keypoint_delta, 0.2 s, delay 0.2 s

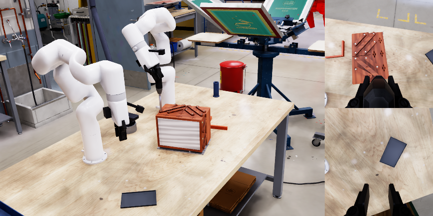R -210 617 1230, 0 100 0, 43 0 -90, 34. L -59 509 1630, 48 84 -26, -46 -1 -89, 32. Camera 907, -3 39 92, 100 7 0

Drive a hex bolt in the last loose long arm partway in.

R500500500 L499499500513502530484501474
